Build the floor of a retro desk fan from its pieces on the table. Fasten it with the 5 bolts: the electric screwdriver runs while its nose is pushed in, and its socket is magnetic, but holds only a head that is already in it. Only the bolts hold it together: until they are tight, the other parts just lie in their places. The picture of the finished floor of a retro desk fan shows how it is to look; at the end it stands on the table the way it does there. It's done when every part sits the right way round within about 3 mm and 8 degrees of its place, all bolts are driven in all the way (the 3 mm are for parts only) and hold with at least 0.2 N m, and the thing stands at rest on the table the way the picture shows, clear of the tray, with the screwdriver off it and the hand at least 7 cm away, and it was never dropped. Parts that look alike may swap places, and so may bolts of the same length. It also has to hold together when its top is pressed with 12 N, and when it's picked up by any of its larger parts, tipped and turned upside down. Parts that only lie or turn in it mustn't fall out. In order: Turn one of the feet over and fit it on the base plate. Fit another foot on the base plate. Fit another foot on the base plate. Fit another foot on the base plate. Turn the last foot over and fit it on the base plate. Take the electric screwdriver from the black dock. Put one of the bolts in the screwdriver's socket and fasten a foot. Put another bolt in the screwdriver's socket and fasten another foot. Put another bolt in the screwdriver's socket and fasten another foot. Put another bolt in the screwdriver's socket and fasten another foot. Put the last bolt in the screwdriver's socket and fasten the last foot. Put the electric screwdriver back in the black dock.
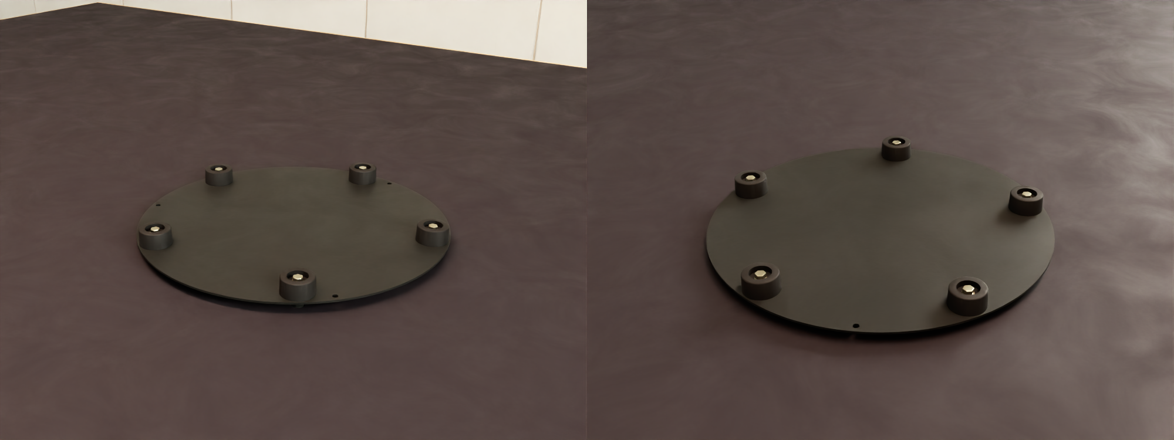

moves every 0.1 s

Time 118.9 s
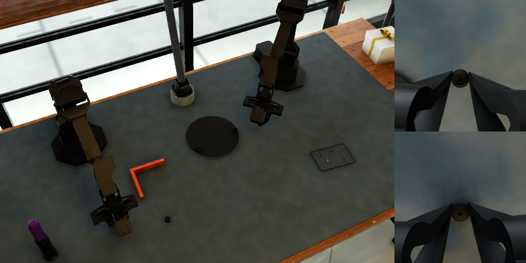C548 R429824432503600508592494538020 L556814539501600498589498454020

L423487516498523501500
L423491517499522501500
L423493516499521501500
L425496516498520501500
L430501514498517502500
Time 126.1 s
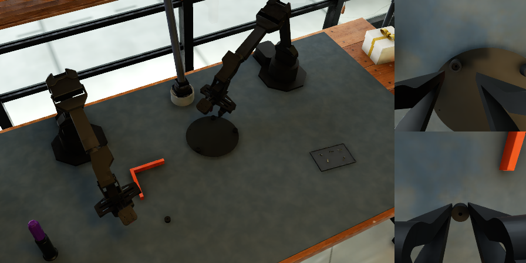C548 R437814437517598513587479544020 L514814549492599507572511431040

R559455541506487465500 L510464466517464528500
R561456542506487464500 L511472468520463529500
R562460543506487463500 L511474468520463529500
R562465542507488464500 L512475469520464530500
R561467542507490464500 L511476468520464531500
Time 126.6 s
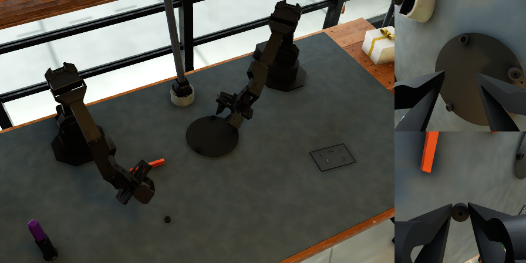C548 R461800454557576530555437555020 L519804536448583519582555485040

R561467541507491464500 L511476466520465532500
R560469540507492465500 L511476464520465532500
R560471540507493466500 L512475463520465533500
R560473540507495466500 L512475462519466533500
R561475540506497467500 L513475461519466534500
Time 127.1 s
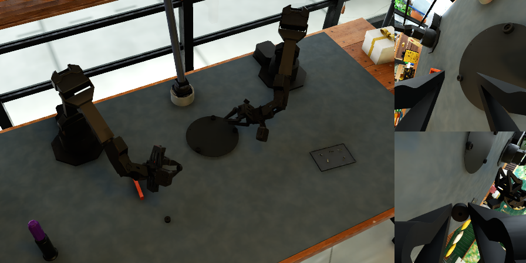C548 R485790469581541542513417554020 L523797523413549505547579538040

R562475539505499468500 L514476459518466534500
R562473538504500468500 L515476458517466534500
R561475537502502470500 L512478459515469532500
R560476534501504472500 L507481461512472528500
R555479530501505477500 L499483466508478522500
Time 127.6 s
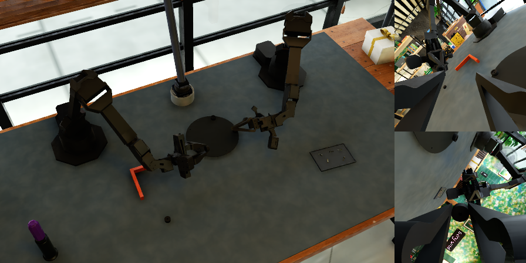C548 R506784482590508544482416552020 L527790509404515475495576565040

R548482526501504482500 L492483470505485516500
R538484520501503488500 L485485479502491511500
R528486513501502492500 L483487485
R518487506 L487487490
hold
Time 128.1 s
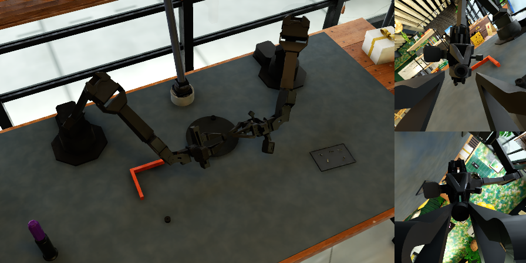C548 R521782491591492540471419551020 L524788500409502459471567568040

L495489495
hold
hold
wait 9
L493489497
R503489500 L489490495498500501500
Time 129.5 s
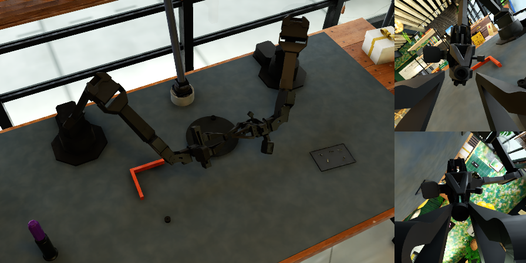C548 R523782491591491540470419551020 L524788499409502458470567568040

L485490494498500500500
L484489493498500500460
L486489494
hold
hold
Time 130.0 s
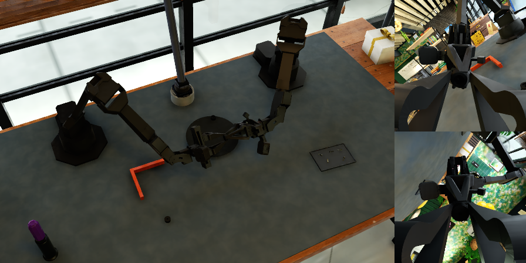C548 R523782491591491540470419551020 L520788498409503458471567568021

hold
hold
hold
hold
hold
hold
hold
hold
hold
hold
hold
hold
hold
L495489498
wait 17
R503488501499500497518
hold
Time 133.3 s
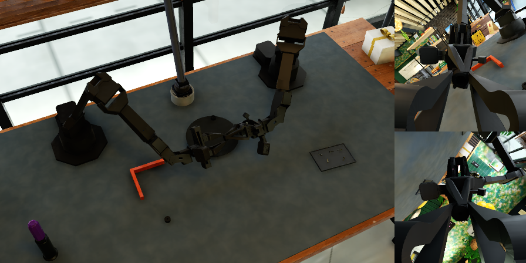C548 R523782491592491539471419551020 L520788498409503458471567568020

hold
hold
hold
R499485500
R494482498498500496500
R487482493498499497500 L500487499497501501500
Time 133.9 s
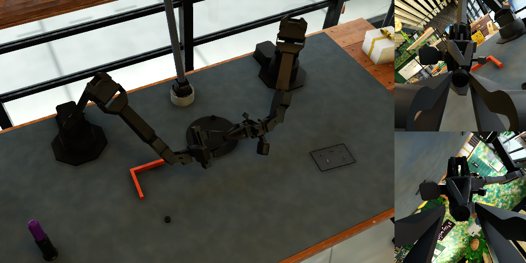C548 R522782491591492540471419551038 L519788498409503458471567568020

R479482487498498499500 L504485501496501500500
R473481477497496502500 L507487502493504497500
R467482468496493506500 L508492500490508493500
R463487461494490514500 L509496501486514487500
R459494455491488521500 L507500501482520481500
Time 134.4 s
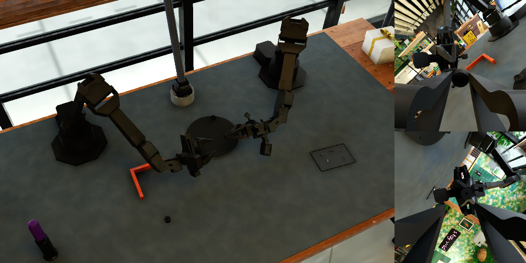C548 R513783484589501547475416549038 L521789499407507465481573566020

R458499451487489528500 L506507504480525476500
R457505449484491533503 L505511505478528472500
R458513447482494538500 L503512506477530469500
R458522446481497541500 L501512506476531468500
R459526447479501543495 L500512506476531467500
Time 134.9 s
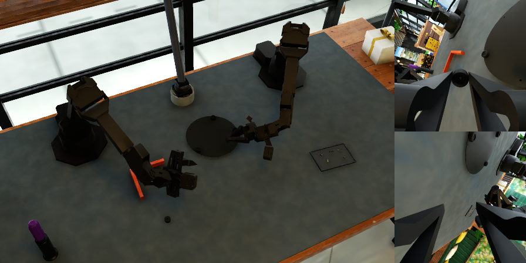C548 R494793464567553552516421560041 L523797503409542497538585537020

R460528448478505544500 L498512507476531466500
R461530448477508544500 L497512507477531465500
R461529446476511543500 L497511506478530465500
R465528448475512540500 L498511504478529464500
R470527452475512535500 L499510503479528464500
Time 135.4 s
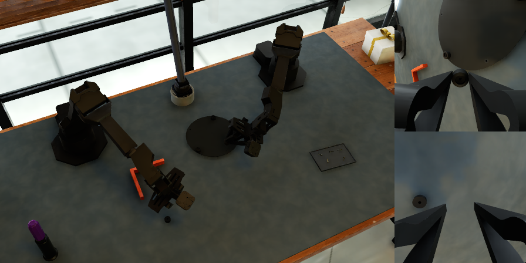C548 R478807446529591529560459569036 L523805506437577512577564496020

R478524460478510527500 L499510503479528464500
R486521469482507519500 L498510502480528464500
R492517480488504512500 L498510500482526466500
R495513490493502506500 L497510498483523469500
R499507496497501502500 L498512499487518476500
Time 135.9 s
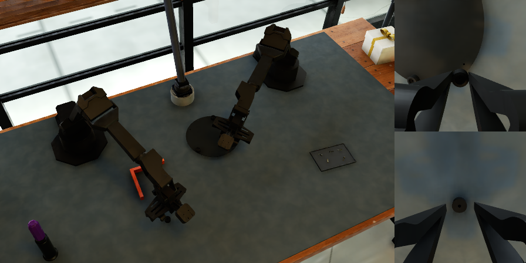C548 R470819436502600508574493567036 L524814509488599504587512452020

L499515501490513482500
R501499501499500500500 L500513500
L501511500496504495500
L501506500498501498500
hold
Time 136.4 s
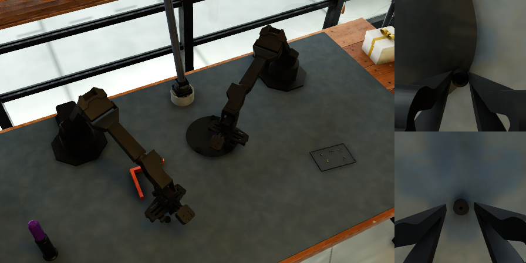C548 R470820436501600508574494566036 L524820509501600499583499444020

L498498500
R503495500
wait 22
L497494499
hold
hold
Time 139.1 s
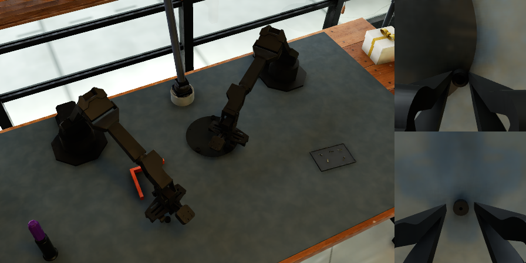C548 R469820436501600508574494567036 L525821509501600499583498444020

R504497500 L495493497
R504500500 L493490495
R505503500 L492490493
R504503500
R503502500 L493490494
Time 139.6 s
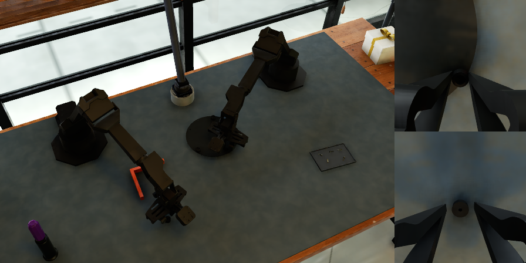C548 R470822436501600508574494567036 L524821508502600500583498444020

hold
hold
R503496500499500499464 L494490496498500501516
hold
hold
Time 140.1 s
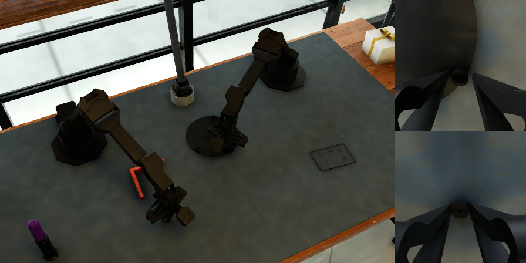C548 R470823436501600508574494567022 L524821508502600500583498444032

hold
L494490496497501502500
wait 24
R504490500499500498500 L496484496497500502500
R506478498497499497500 L497473493496499503500
R509466498498498494500 L498462491496498505504
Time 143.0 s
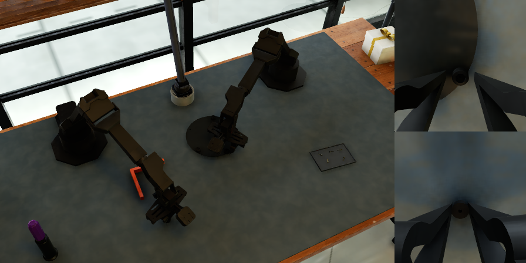C548 R470823436501600508574494567020 L524821508502600500583498444036

R511457501500497490500 L499454490497495509500
R517448508504495484500 L501450491500491516500
R521446518509492477500 L505452493505486523500
R526446528513490470500 L507455494509481529500
R532446537516489463500 L508458494512476535500
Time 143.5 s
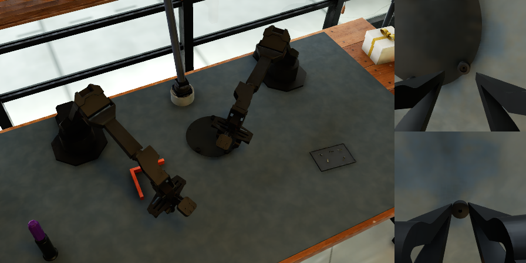C548 R475812442517596520565474571020 L524812508483598508588518455040

R538446543518489458500 L507460494514473538500
R542445545518490455500 L505460493514471540500
R543445545518491454500 L504460493515471540500
R544446547517494453500 L503459493515470539500
R544450548516497454500 L503459493516470539500
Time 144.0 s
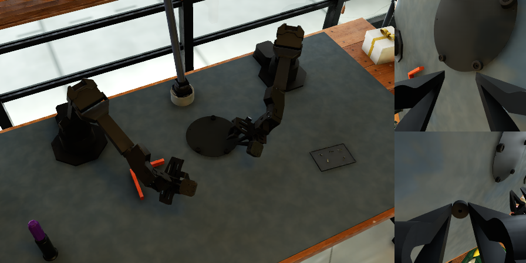C548 R490798460559565547525429566020 L527804507435575515575566500040

R544458549516501456500 L503459493517469538500
R545463551515504458500 L504459493517468537500
R544465550513507460500 L505459493518468536500
R543469547511511464500 L504459493518467536500
R541474542509513470500 L503459493518467535500
